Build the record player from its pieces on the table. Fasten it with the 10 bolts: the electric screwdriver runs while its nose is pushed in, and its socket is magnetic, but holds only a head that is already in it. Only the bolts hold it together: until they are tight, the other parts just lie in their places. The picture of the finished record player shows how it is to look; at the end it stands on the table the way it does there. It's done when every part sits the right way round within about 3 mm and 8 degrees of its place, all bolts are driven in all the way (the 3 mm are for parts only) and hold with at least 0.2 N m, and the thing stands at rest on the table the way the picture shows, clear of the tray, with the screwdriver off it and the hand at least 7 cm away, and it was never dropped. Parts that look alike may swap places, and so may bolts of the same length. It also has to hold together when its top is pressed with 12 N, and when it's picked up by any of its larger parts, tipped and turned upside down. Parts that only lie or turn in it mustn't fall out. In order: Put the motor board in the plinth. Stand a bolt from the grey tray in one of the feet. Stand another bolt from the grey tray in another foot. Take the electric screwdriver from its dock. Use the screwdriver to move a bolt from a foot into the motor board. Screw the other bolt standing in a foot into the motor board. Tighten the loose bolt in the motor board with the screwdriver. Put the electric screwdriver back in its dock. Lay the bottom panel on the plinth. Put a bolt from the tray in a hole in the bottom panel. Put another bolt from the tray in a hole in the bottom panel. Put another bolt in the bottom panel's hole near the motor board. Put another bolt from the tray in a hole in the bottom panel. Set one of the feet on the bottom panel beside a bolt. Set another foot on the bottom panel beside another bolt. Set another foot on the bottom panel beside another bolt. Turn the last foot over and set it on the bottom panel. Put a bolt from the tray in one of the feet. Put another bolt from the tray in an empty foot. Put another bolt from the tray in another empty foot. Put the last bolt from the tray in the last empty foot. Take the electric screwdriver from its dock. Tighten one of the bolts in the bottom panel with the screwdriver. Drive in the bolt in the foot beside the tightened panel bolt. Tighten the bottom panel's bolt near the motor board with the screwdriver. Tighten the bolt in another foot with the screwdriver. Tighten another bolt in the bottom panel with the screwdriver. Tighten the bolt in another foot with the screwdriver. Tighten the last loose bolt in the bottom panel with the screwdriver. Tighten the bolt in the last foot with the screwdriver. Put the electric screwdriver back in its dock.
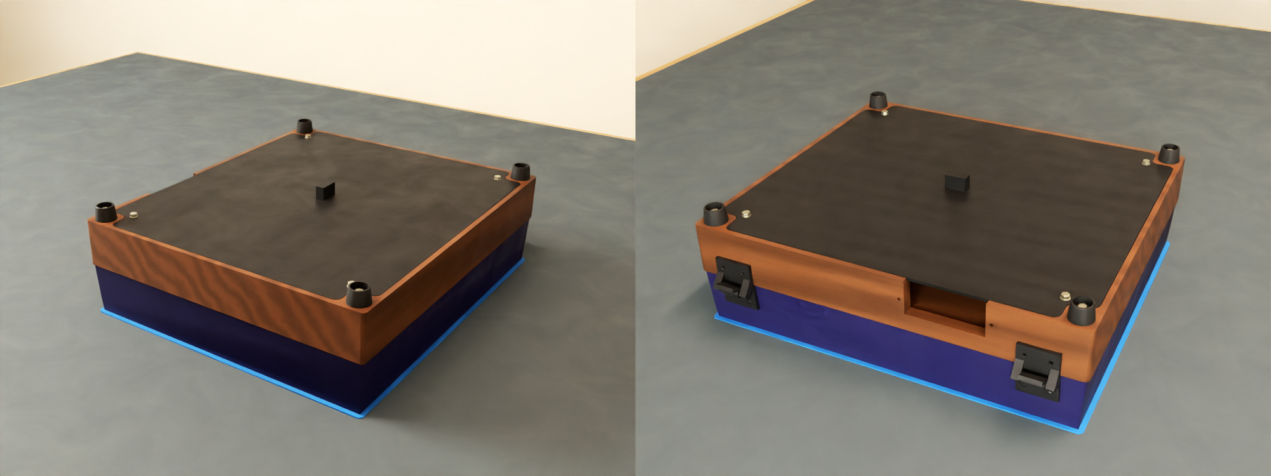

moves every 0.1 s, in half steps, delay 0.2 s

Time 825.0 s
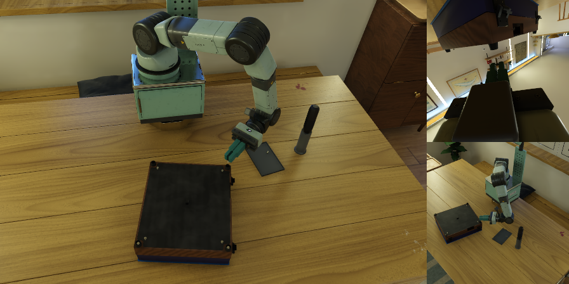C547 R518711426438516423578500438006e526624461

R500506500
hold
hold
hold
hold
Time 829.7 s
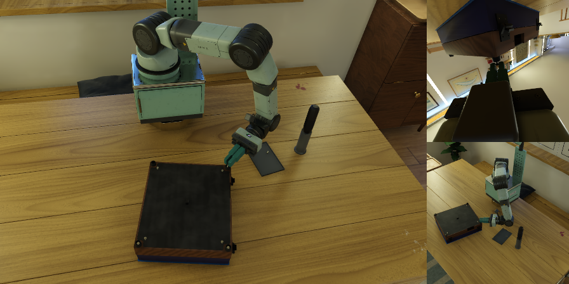C547 R518716426438516423578501437006e529630463

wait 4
Re520490538
hold
hold
R497502500
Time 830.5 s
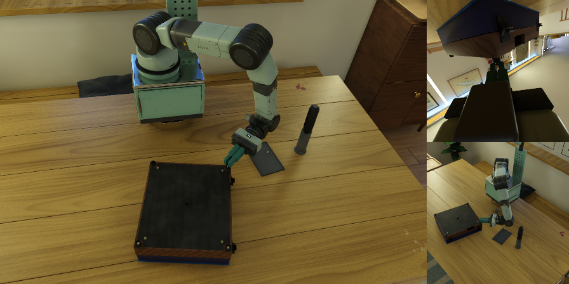C547 R518716426438516423578501437006e531629465

hold
R500502500
R500502500
R500502500
hold
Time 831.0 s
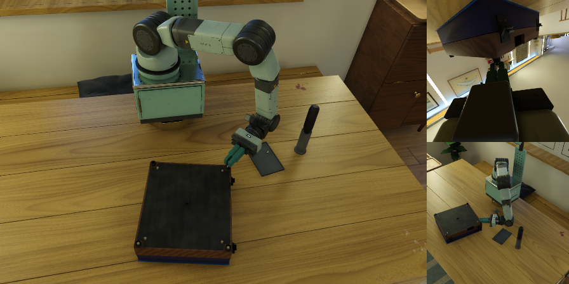C547 R518716426438516423578501437006e532629467

hold
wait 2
Re508496515
hold
hold
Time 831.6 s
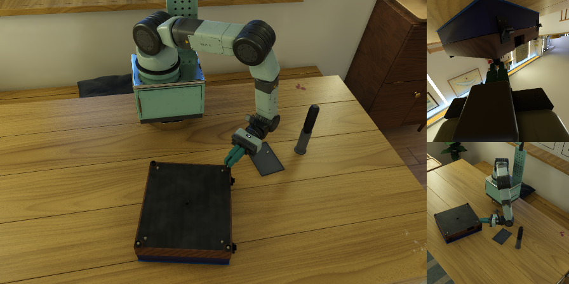C547 R518717426438516423578501437006e532629467

R500500500500500500515
R500500500500500500509
hold
hold
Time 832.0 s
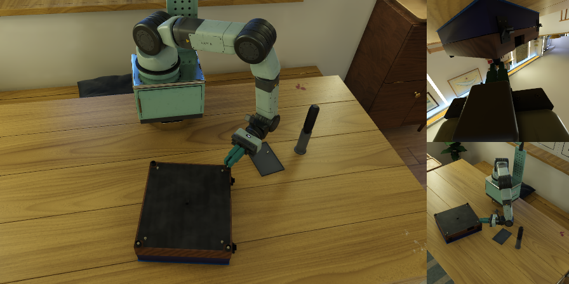C547 R518717426438516423578501437006e533629469

hold
hold
hold
hold
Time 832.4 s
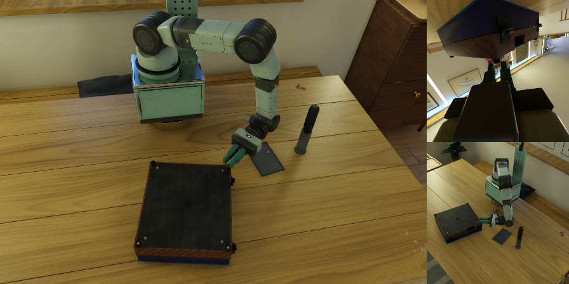C547 R518717426438516423578501437015e533629469

hold
hold
hold
hold
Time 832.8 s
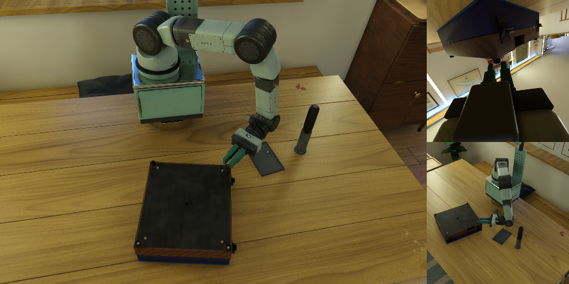C547 R518717426438516423578501437015e533629469

hold
hold
hold
hold
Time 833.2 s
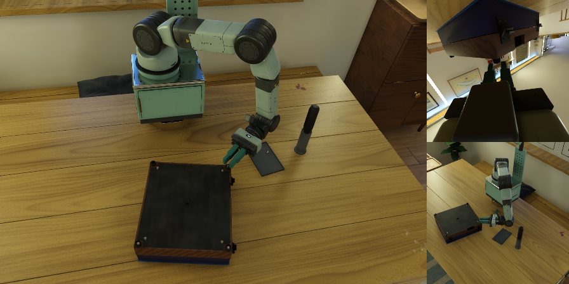C547 R518717426438516423578501437015e533629469

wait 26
R500494500
R500478500
R507468505506498495504
R526470514518496484500
R545486524533492474503
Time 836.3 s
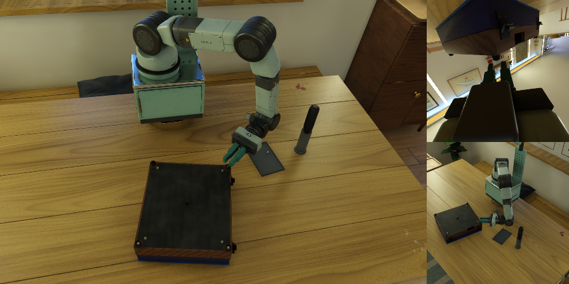C547 R518714426438516423578501437015e533627469

R558504532544490469500
R562516536550488466500
R566520541552488465500
R567520545552488465503
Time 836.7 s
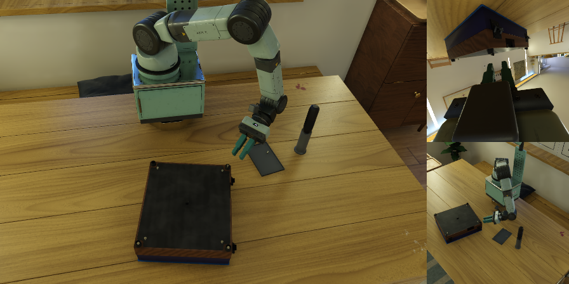C547 R527712431448545427582501442018e527613469

R562520549553488466500
R562518555554488468504
R560516556554490471500e446484454
R559516557554488471500
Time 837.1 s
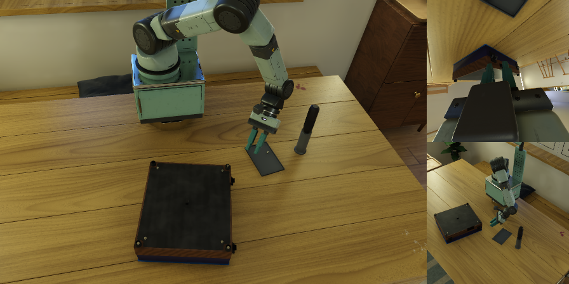C547 R541716441469579447587500450022e517602464

R555520559554488473500
R550526557551490476500
R540534548541492480500
R529542536532494485506
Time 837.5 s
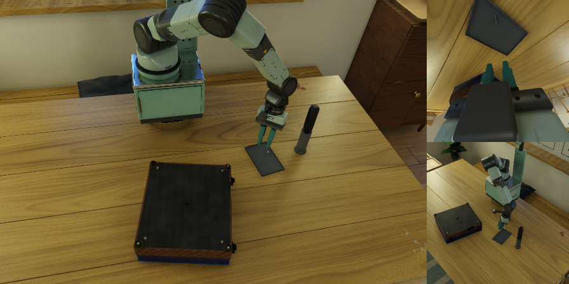C547 R553720453490597479591500458022e507601455

R517552525522496491500
R510558515514498495500
R507558507506500498496
R501554501
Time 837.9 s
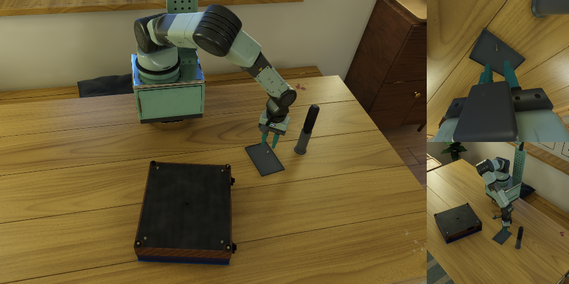C547 R558729460499600499592500461028e504609446

R499546501
R500530500
R500516500
hold
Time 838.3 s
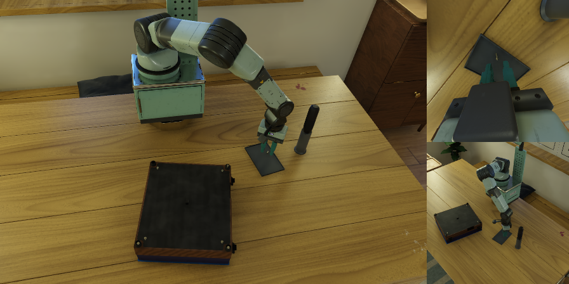C547 R559739460500600500592500461024e508617445

hold
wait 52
R500500500500500500486
R500504500
R501506501
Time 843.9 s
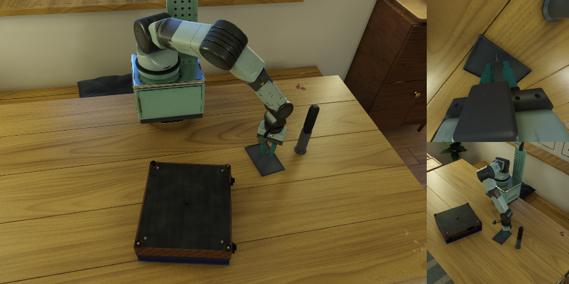C547 R559740460500600500592500461024e509619445

R501510501
R499510501e499510496
R497510500
R499506499
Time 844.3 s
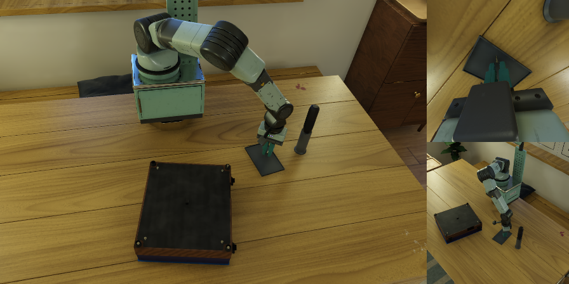C547 R559741460500600500592500461010e509619445

R501506499
R500506500
R500506500
R500504500
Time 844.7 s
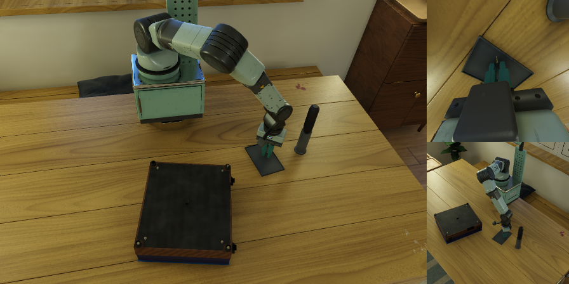C547 R559743460500600500592500461010e509621444

R500504500
R500504500
R500504497
R500504497
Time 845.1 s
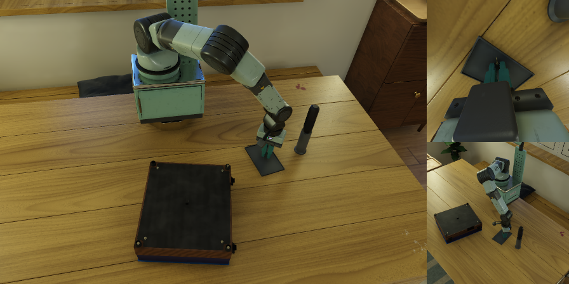C547 R559744460500600500592500461010e510622444

R499504499
R500500500
hold
hold
hold
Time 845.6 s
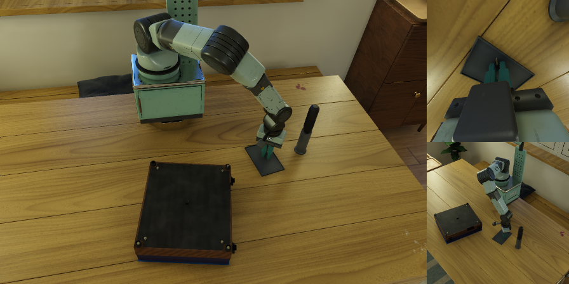C547 R559744460500600500592500461010e510622444

hold
hold
hold
hold
R500500500500500500490
R499500499
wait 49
R500498500
R500482500
R497462500
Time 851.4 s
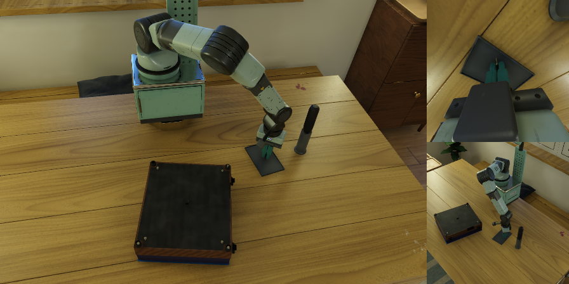C547 R559744460500600500592500461006e510622444

R497434500
R499414499
R496398490499508501500
R487396482496518504500
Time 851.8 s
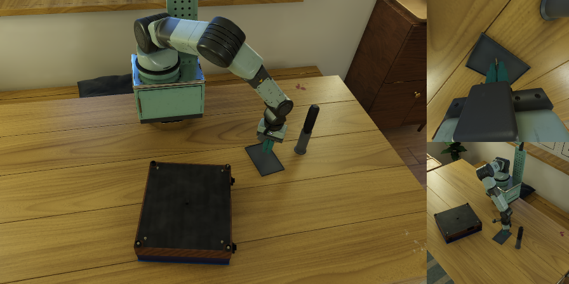C547 R558734460500600500592500461006e507616445

R474406467490534506500
R459418456487552509500e463434525
R448444450485562513500
R445464450485564516500
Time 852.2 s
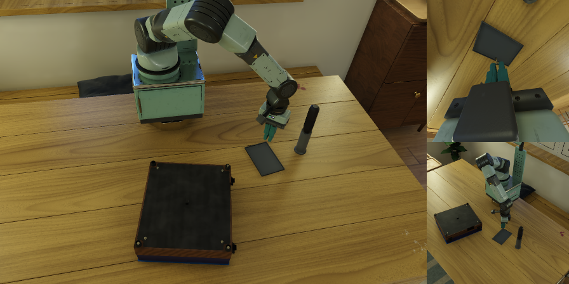C547 R554714455497600495584500446006e499601448

R446480454486564518500
R442486455489566518500
R440492460490564519500
R437494459492566521500
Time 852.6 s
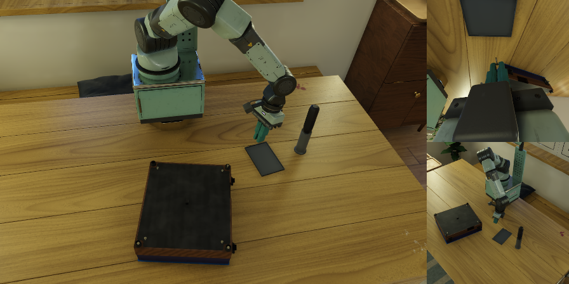C547 R543707445483598490551500414006e495593452

R438496464494564521500
R437496468497564521500
R438498472500564521500e486518475
R438498475503564521500
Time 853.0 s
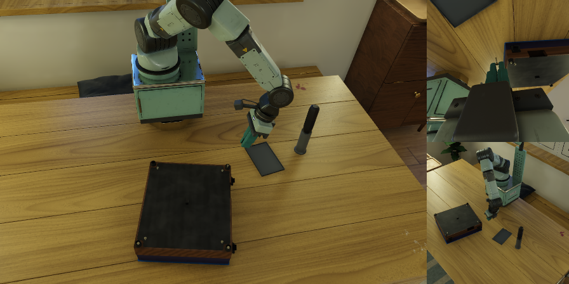C547 R530706438465594498507500400006e494593452

R437500481506564522500
R441498485507562520500
R441500488510564520500
R440498486513564518500
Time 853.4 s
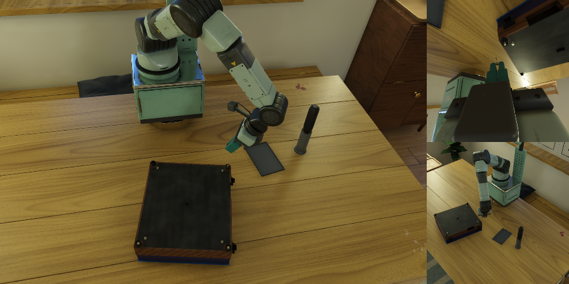C547 R518705433455588519462500408006e491597447

R443498489515564516500
R444496491515564514500
R448498493516564512500
R449498494518564511500
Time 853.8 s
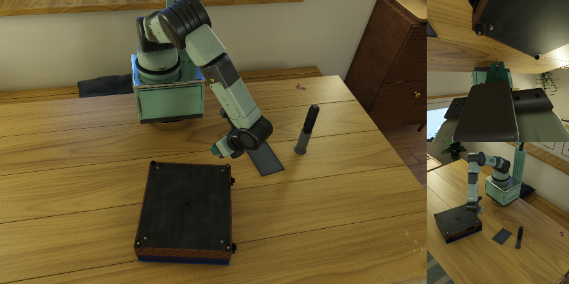C547 R506705431460579547424500435006e484601440

R448498495521564508500e428522467
R449496497521564506500
R451496498521566503500
R452494500521564503500
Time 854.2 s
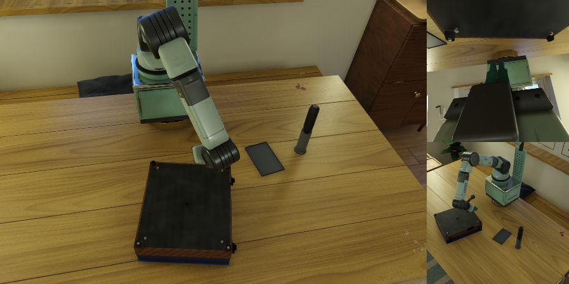C547 R495704430482569570403500474006e472605434

R455496500521564500500
R456496499521564497500
R455498497520564493500
R454496496519564491500
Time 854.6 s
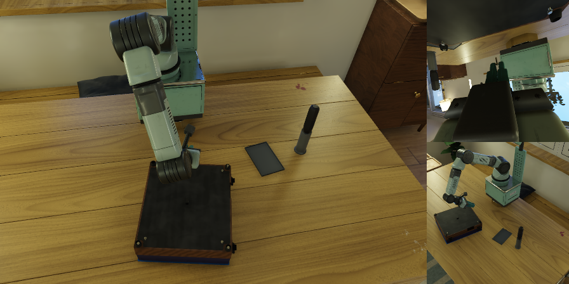C547 R485703430517557580402500521006e456608431

R454496496519566488500
R456494496518566487500
R458494497516564485500
R458494497514564485500
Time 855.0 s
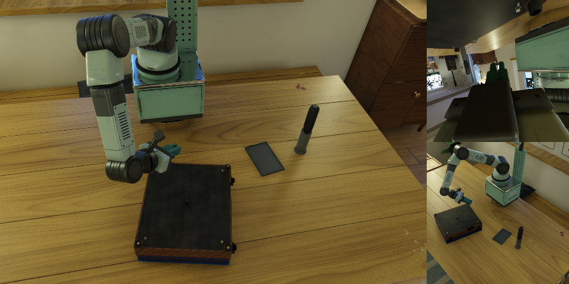C547 R476703429556544570422500562006e436609432

R456494499511564482500
R453496501510564481500e396508552
R456500502507560481500
R457504500505556482500
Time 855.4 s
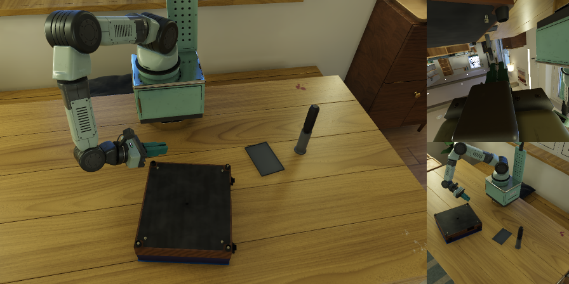C547 R467701428586530540458500591006e417610439

R466514501504546486500
R476526500501536489500
R486536499500522494500
R493540501500510497500
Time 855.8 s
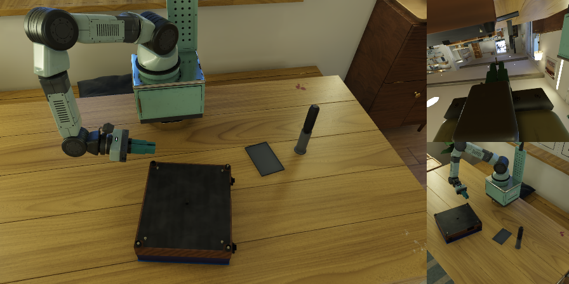C547 R459703429598519507493500600006e399614449

R499538501
R500534500
R501522499
hold
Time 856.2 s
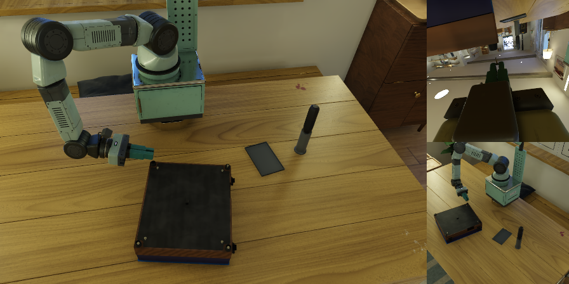C547 R458711429599516500500500600006e394622450

hold
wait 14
R500502500
R500504500
R500504500
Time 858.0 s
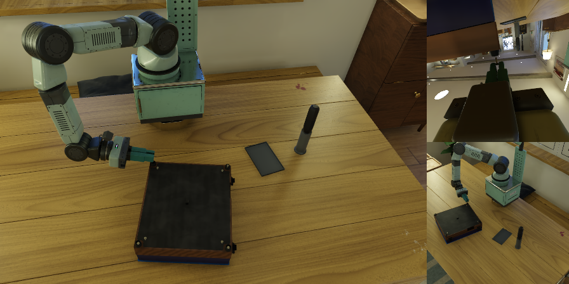C547 R458713429599516500500500600006e393624449

R500504500
R500504500
hold
hold
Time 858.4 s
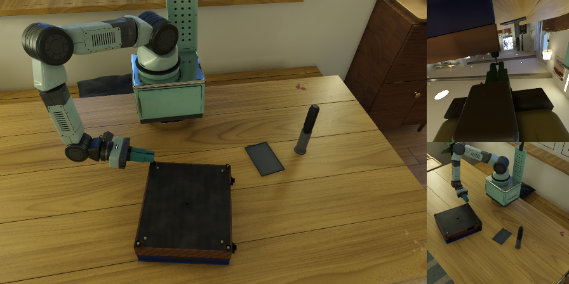C547 R458714429599516500500500600006e393625449

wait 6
R499502499
R499504499
hold
hold
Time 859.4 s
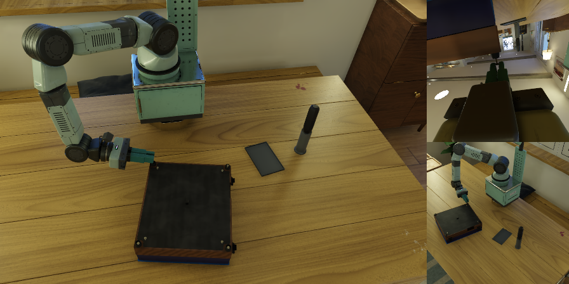C547 R458714428599517500500500600006e393626449

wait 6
R503500500500500503500
hold
hold
R500500500
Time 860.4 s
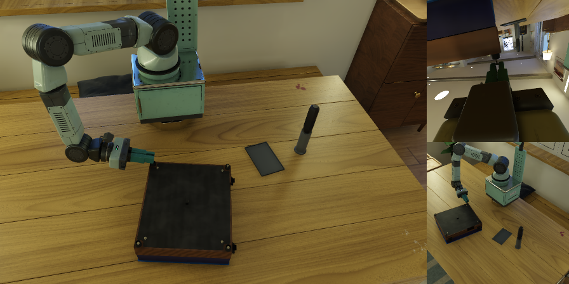C547 R458714428598517500500500600006e393626449

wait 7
R500502500
hold
R500502500
R500502500
R500504500
hold
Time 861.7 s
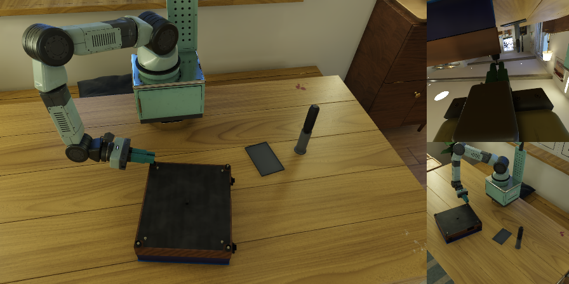C547 R458715428598518500500500600006e394625448

R500502500
R500502500
hold
R500502500
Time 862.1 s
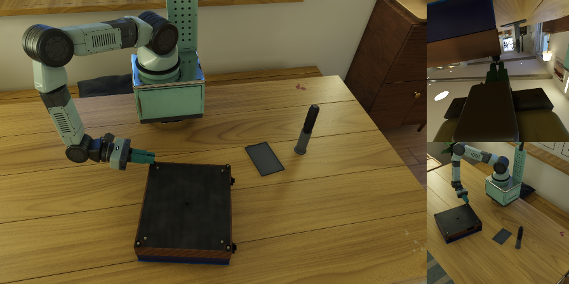C547 R458715428598518500500500600006e394626448

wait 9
R500502500
hold
R500502500
hold
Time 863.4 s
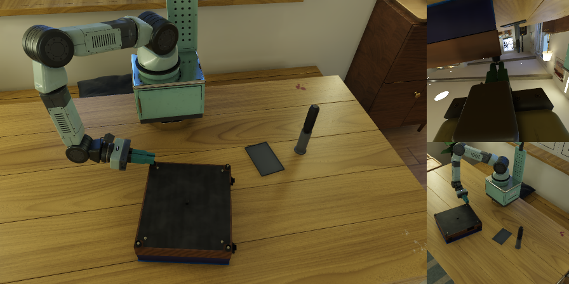C547 R458716428598518500500500600006e393626448

R500502500
hold
R500502500
hold
hold
